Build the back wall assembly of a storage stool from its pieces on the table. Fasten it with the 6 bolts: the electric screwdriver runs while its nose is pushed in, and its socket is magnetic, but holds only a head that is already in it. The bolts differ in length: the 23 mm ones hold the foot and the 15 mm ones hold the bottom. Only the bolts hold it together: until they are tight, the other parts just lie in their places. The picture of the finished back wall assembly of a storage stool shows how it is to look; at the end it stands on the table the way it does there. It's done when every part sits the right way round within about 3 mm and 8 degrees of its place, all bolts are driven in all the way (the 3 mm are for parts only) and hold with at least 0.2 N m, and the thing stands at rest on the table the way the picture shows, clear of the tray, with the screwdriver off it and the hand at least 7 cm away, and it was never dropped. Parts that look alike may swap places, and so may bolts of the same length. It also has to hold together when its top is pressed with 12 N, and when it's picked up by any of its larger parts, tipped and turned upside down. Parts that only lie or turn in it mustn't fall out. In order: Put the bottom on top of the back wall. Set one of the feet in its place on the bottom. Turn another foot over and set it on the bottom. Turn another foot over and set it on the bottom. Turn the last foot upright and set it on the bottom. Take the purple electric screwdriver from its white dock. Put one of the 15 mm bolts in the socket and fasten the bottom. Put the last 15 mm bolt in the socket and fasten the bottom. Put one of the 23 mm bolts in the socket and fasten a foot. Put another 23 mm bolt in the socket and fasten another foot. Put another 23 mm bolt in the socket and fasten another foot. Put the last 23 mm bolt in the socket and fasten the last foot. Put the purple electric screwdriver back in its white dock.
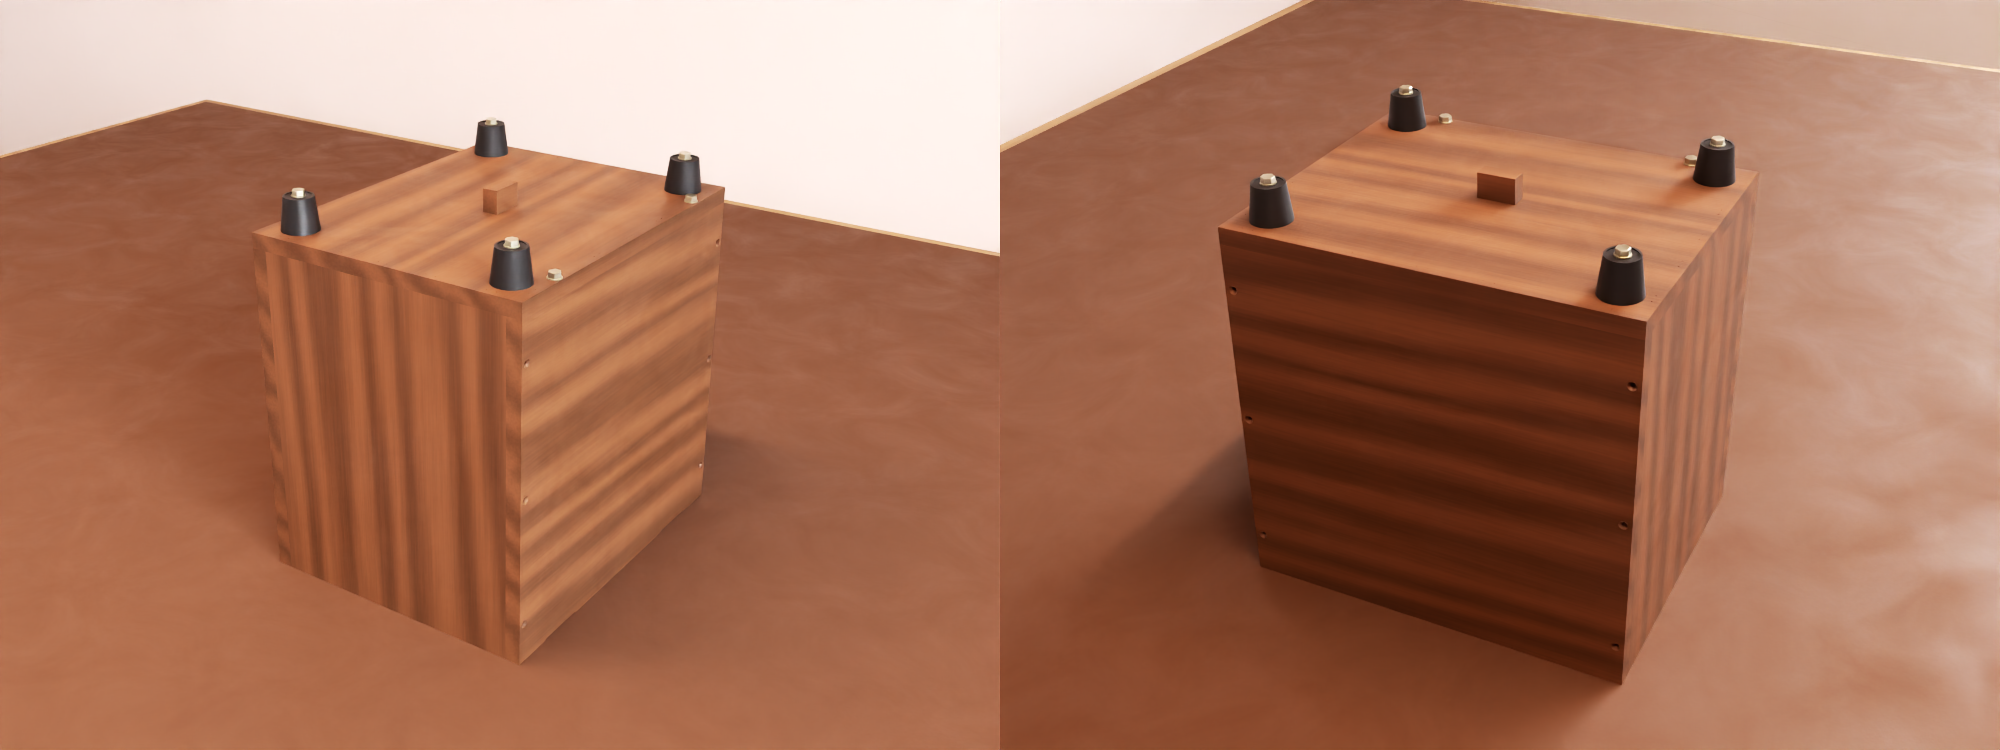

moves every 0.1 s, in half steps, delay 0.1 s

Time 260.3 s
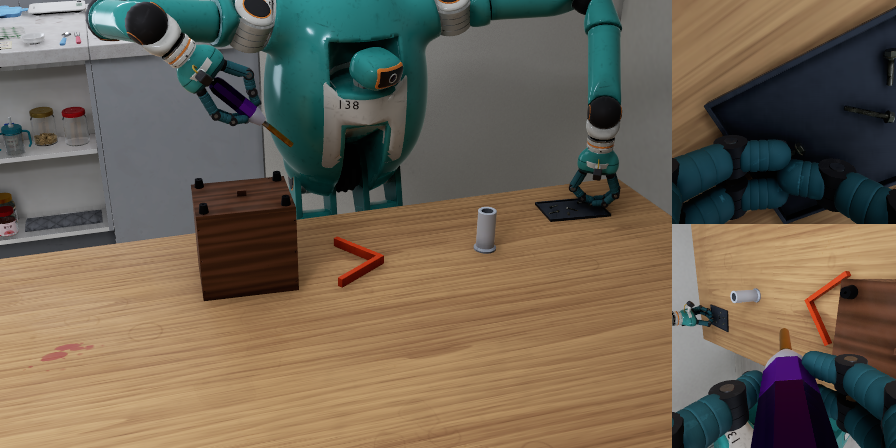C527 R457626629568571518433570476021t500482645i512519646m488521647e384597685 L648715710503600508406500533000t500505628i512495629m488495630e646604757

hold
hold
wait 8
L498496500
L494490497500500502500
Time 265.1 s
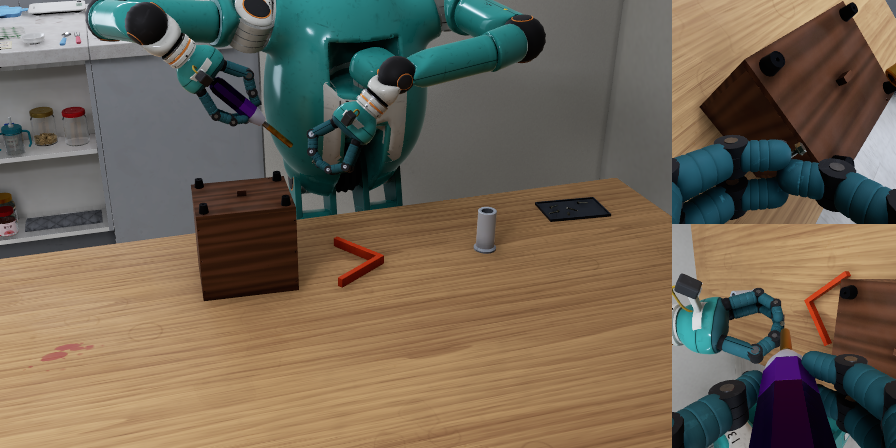C527 R457627629568571518433570476021t500481645i512519646m488520646e384598685 L487660638433572481430447548000t500505628i512495629m488495630e592611684

L498500500
hold
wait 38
R504502501
R512510504504502503500e502496498
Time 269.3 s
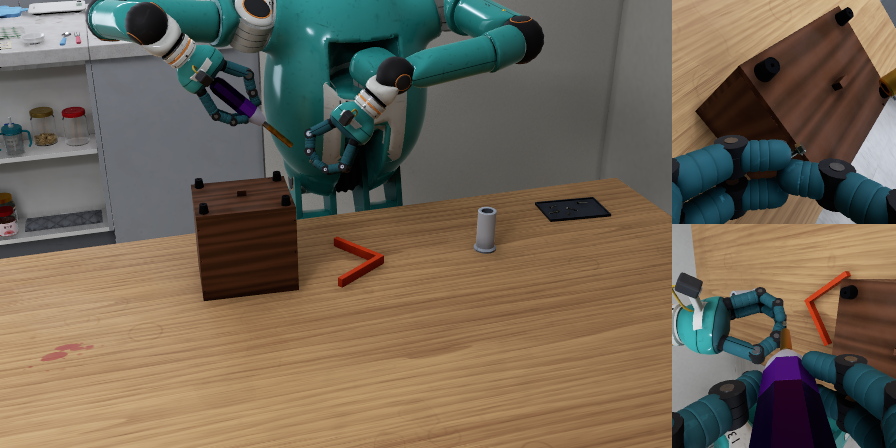C527 R457627629568571518433570476021t500481645i512519646m488520646e384598685 L487660638432571481430447548000t500505628i512495629m488495630e592611684

R523520507508504503500
R531528506510508503500
R529530506510508503500
R522520505506504503500
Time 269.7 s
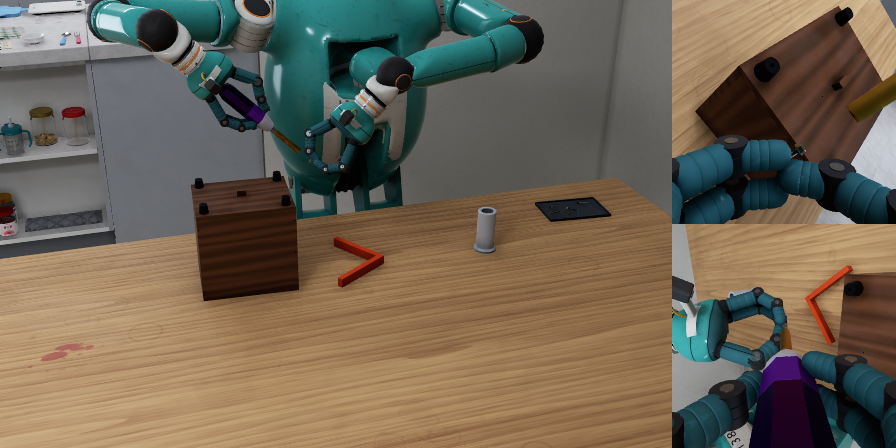C527 R461631630567572519431570481021t500481645i512518646m488520646e385598683 L487660638432571481430447548000t500505628i512495629m488495630e592611684

R514510504
hold
hold
hold
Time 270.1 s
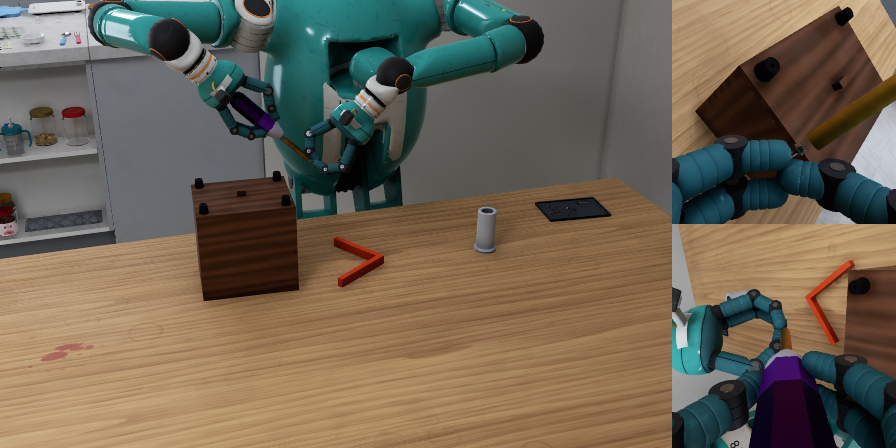C527 R465634631567572520430569484021t500481645i512518646m488520646e386599682 L487660638432571481430447548000t500505628i512495629m488495630e592611684

hold
hold
hold
hold
hold
Ri500479491
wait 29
R502500500
R502502498
R504504501
R504502501
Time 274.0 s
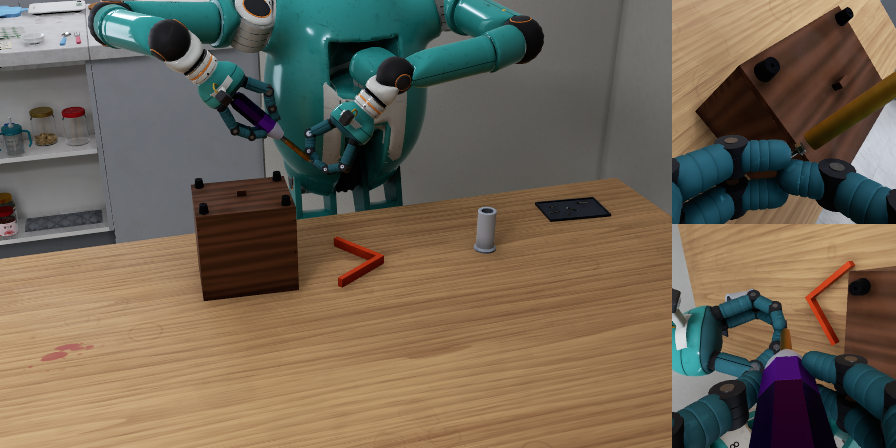C527 R465635631567572520430569484021t500481645i512519646m488520646e386600682 L487660638432571481430447548000t500505628i512495629m488495630e592611684

R504502501
hold
R500500502
R498500502494494497500
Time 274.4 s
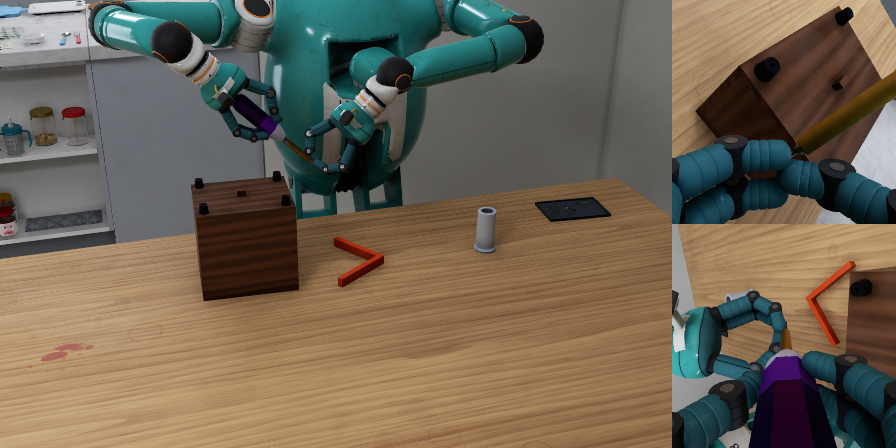C527 R466635631567572520430569484021t500481645i512519646m488520646e386600681 L487660638432571481430447548000t500505628i512495629m488495630e592611684

R498500502486486496500
R500498502480480495500
R500498500478478495500
R500498500492492499500
